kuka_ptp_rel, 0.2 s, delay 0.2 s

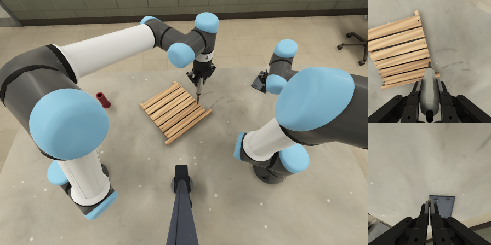R joints -21 -8 138 141 99 18, 455 -472 118, 13 -21 -97, 66 75 -8, 2. L joints 43 21 85 106 90 65, 429 -105 213, -1 0 -100, 38 -93 0, 27. Camera -97 -3 844, 45 -2 -89, -5 -100 0

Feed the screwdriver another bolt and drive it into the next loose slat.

R: PTP_REL {A1 3.59, A2 -2.65, A3 2.71, A4 1.69, A5 1.50, A6 -10.50}
R: GRIP(0.3)
L: PTP_REL {A1 0.28, A2 -0.08, A3 0.12, A4 0.04, A5 0.00, A6 0.28}
L: GRIP(16.8)
